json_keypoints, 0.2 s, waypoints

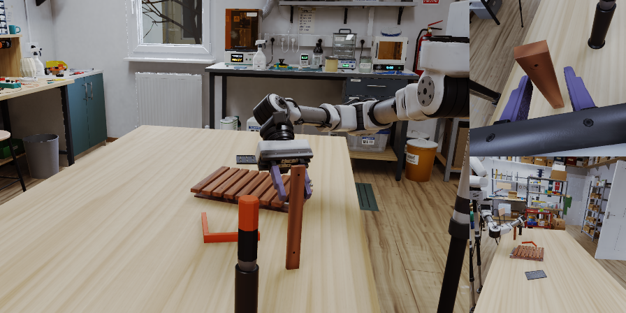R 542 121 168, -30 76 -58, 93 37 0, 42. Base. Camera 533 957 494, 15 -94 -29, -99 -16 1
{"arm": {"points": [577.0, 29.6, 237.5, 512.6, 109.2, 167.7, 570.6, 132.0, 168.0]}, "base": [0.0, 0.0, 0.000]}

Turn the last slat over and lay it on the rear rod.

{"arm": {"points": [581.9, 18.8, 218.4, 513.7, 107.6, 165.3, 571.8, 130.3, 165.3]}, "base": [0.0, 0.1, 0.000]}
